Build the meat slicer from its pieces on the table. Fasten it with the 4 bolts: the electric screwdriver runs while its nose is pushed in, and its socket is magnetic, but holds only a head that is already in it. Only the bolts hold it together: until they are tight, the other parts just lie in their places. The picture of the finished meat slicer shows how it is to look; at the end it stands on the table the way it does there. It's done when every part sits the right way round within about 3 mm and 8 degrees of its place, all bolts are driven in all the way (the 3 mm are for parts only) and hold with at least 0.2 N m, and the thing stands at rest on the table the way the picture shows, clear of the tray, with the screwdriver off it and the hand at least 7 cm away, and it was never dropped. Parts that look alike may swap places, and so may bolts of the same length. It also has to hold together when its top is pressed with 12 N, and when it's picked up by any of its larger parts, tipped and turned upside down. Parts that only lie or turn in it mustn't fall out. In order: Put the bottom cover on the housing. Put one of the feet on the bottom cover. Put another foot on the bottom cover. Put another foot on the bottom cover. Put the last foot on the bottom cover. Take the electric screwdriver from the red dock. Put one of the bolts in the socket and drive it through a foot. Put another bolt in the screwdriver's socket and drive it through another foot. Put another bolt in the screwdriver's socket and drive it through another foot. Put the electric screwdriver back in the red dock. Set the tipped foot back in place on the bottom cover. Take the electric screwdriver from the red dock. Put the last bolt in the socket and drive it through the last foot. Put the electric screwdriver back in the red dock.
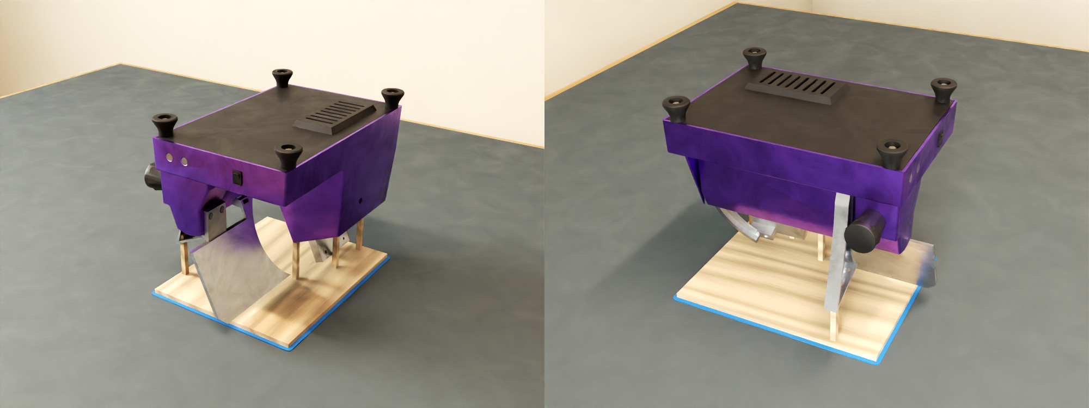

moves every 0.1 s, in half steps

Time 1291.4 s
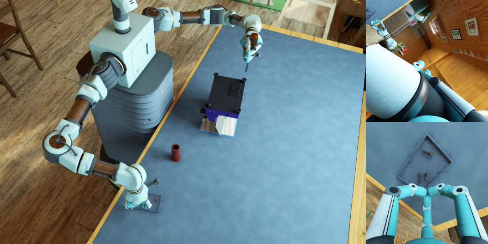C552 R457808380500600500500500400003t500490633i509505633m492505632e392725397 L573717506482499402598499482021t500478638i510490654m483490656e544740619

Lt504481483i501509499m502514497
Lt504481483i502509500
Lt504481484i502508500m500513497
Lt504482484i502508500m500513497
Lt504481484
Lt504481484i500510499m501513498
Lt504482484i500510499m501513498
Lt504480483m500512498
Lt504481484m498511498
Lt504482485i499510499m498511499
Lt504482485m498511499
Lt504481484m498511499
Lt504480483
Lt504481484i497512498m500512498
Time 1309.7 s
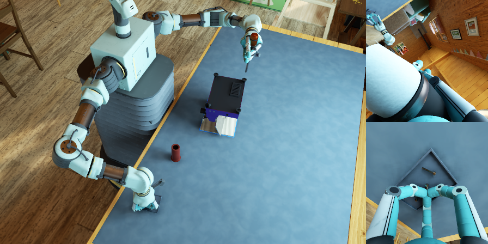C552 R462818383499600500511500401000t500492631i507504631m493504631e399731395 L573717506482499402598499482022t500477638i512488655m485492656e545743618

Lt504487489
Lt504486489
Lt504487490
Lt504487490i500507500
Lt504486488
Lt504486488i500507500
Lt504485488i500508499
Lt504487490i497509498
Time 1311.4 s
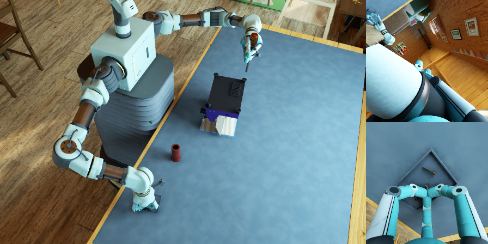C552 R462818383499600500511500401000t500492631i507504631m493504631e399731395 L573717506482499402598499482021t500480640i512487656m485492655e545743618

Lt504485488
Lt504486488i503507499
Lt504486488i505505500
Lt504486489i506505501
Lt504488490i507504501
Lt504487489i507504501
Lt504486489i506504501
Rt500501500 Lt504487490i506504501
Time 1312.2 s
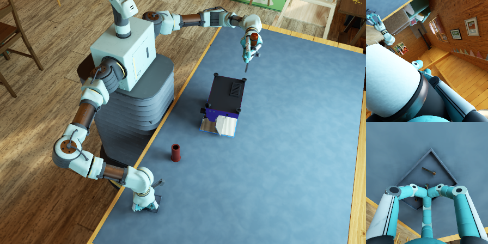C552 R462818383499600500511500401000t500492631i507504631m493504631e399731395 L573717506482499402598499482021t500479639i514488654m485492655e545743618

Lt504487490i505504501
Lt504486488i504504501m499508499
Lt504486488
Lt504486488i502505500
Lt504487490i500506500
Lt504487490i499506500
Rm503500499 Lt504487490i499507500m499508499
Lt504486488i496509499
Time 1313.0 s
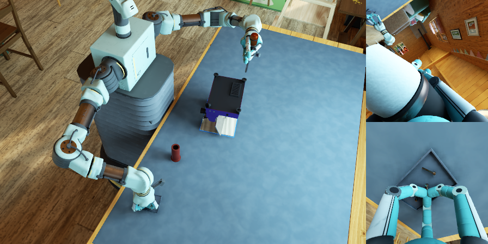C552 R462818383499600500511500401000t500492631i507504631m493504631e399731395 L573717506482499402598499482022t500480640i515486656m485492655e545743618

Lt504486488i495510498
Lt504485488i497509499
Lt504487490i498508499
Lt504486489i498508499
Lt504486489i497509498
Lt504485488
Lt504485488
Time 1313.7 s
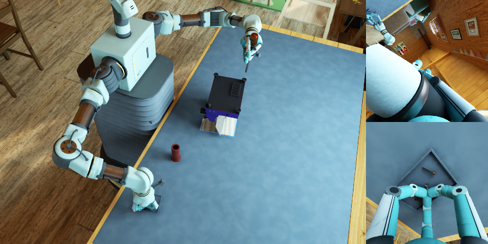C552 R462818383499600500511500401000t500492631i507504631m494504631e399731395 L573717506482499402598499482021t500480640i513487656m485492655e545743618

Lt504486488i497510498
Lt504485488
Lt504486489
Lt504487490
Lt504486489
Lt504485488
Lt504486488i500508499
Lt504485488
Lt504486489i501508499
Lt504487490
Lt504486489
Lt504485488i500508499
Lt504486488
Lt504485488
Lt504486489
Lt504487490i501508500
Lt504486489
Lt504485488i502507500
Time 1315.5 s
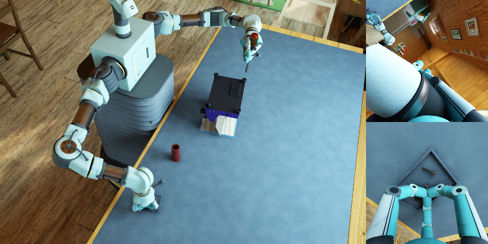C552 R462818383499600500511500401000t500492631i507504631m494504631e399731395 L573717506482499402598499482021t500480640i514487656m485492655e545743618

Lt504485488i502508500
Lt504485488i502508500
Lt504486488
Lt504485488
Lt504486489i497511498
Lt504487490i496511498
Lt504486488
Lt504485488
Lt504486488
L496494500t504487490
R498498502 L492490495t504487489
R498492502 L482482483502502500500t504486489
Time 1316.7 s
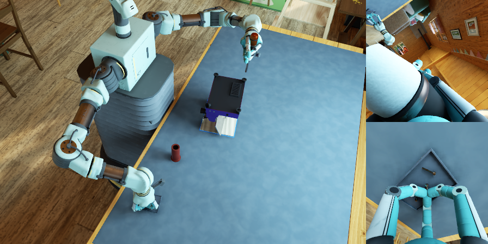C552 R462818383499600500511500401000t500492631i507504631m494504631e399731395 L573717506482499402598499482022t500479639i514487656m485492655e545742618

R498482502i495498497 L469472465504504498500t504486489i499509498
R498468502500500498500i497498498m503498498 L455464448504508498500t504487489
R501448506502500498500t500502499 L440458429504510498500t504486488i499509498
R503432512504500496500 L428458418504510500500t504486488i499509499
R512422525509498491500 L424460410504510500500t504487490i499509499
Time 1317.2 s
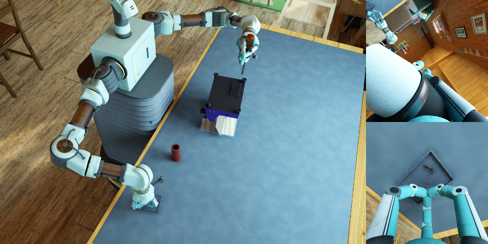C552 R462812384500600500511500401000t500492631i507504631m494504631e396730396 L564710495477501403597499477021t500477637i511489654m485492655e548738611

R521418538517498484500 L424462408504510500500t504487490i499508499
R533416557524496478500 L421462407504512498500t504487490i501507499
R542416571528494471500 L419460405502512498500t504486488i501507500
R547418580531494467500 L421460403502512498500t504485488i501507500
R550420584533494465500 L423460402502510498500t504485488i501507500
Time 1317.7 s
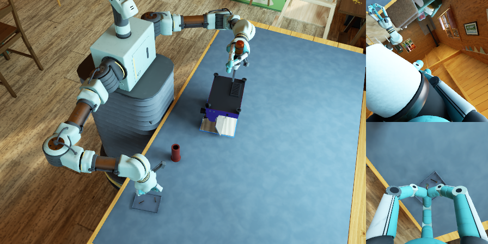C552 R470796395516598516515514402000t500492631i507504631m494504631e391730397 L548703475469502405595499469021t500478639i513488655m485492655e552730594

R552422584533494465500 L421460403502510500500t504487490i501507499
R553422582533496465500 L419460403502510500500t504486488
R554424584533496465500 L419460405502512500500t504485488i500507499
R554422584533496465500 L421460407502512498500t504486488
R554422584533494463500 L423462406500512498500t504487490i500507499
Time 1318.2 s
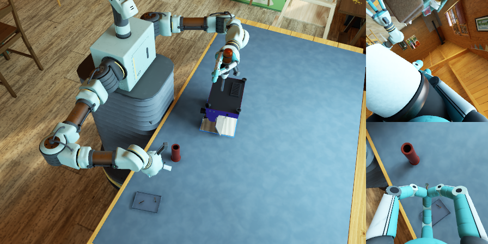C552 R481780412537585538523531408000t500492631i507504631m494504631e389730398 L532696454461503408592499461022t500478639i513488655m485492655e552722574

R553422582533496463500 L423464406500510500500t504486489
R551422582533496463500 L428468412500508500500t504487490m500507499
R549422582533496463500 L435470425500508500500t504486488i501506500
R548422584533496463500 L451474444t504486488
R548422584531496463500 L467480465500504500500t504486489
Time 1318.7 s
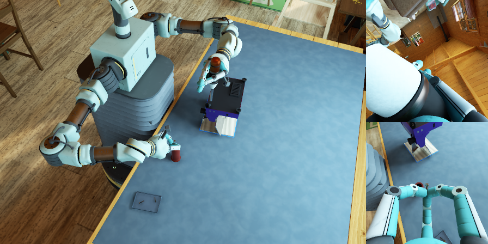C552 R493764429554562556536543417000t500492631i507504631m494504631e390729398 L519690436455502411589499455022t500478638i513488655m485492655e547716555

R550420586531498463500 L480486484t504487490
R552420586531498461500 Lt504486489
R552422586533498461500 L496494500t504486488
R552424586531498463500 Lt504486488i499507499m500508499
R550430584529498465500 L498496502502500498500t504486489
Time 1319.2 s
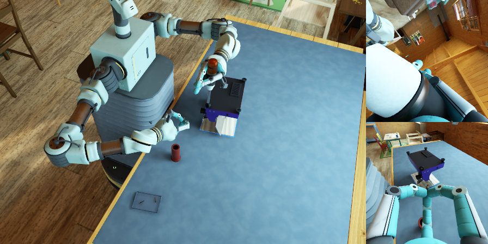C552 R504748446566533568550549429000t500492631i507504631m494504631e395728396 L517689434454502411589499454023t500478638i513488655m485492655e545715552

R549434580525500470500e557490489 Lt504487490
R544448570520500476500 Lt504487490
R540460561513500483500 Lt504486488
R530474544 Lt504486488i500507500
R521482530504500496500 Lt504486489
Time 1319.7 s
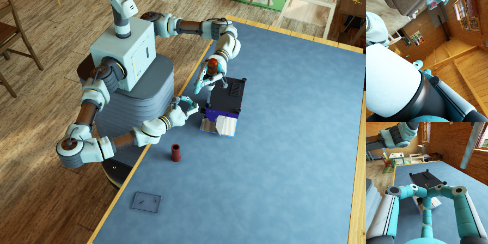C552 R512738459569513571558549435000t500492631i507504631m494504631e406727394 L517689434454502411589499454022t500479639i513488655m484492656e545715552

L496496504t504487489
R503494510 Lt504487490i500507499
Lt504487489i498509499
Lt504487489i496510498m501508498
Lt504486489i495511498
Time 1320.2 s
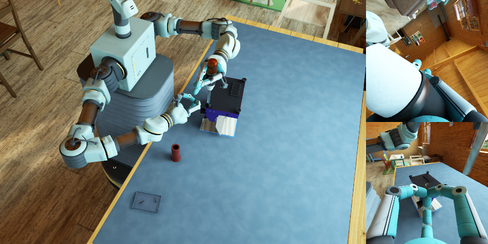C552 R514737461569512572558550436000t500492631i507504631m494504631e408726394 L516689434454502411589499454023t500478638i514486656m485492655e545715552

Lt504487490i497509499
Lt504486489i499509499m501508499
Lt504486488i499509499m499507499
Lt504486488i495511498m500508499
Lt504485488m499508499
Lt504487489i496511497m500508499
Lt504487490i496511497m499507499
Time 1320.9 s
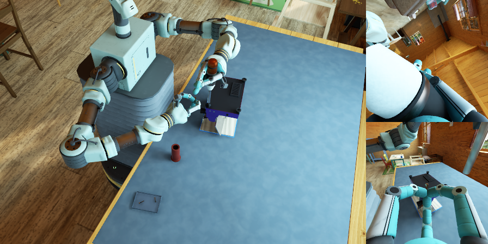C552 R514737461569512572558550436000t500492631i507504631m494504631e408726394 L516689434454502411589499454022t500479639i515486656m485493655e545715552

Lt504486489i496511497
Lt504486489i497510497
Lt504485488i496511497
Lt504485488i498510497m500508499
Lt504485488i497511496
Lt504485488i500509497
Lt504485488i501508497m499507500
